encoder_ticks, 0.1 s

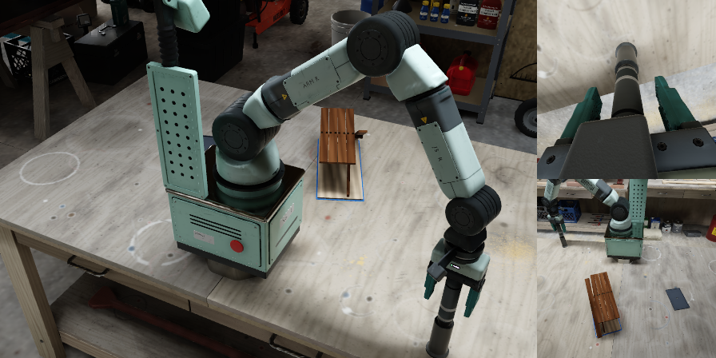R joints 90 44 -12 102 12 36 -100, -82 -516 156, -2 1 -100, -15 -99 0, 70. Camera -927 -554 1003, 72 37 -58, 45 -89 -1
3075,2544,1913,3206,2180,2457,913,70

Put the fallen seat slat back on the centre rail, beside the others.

3072,2528,1909,3204,2176,2474,917,70
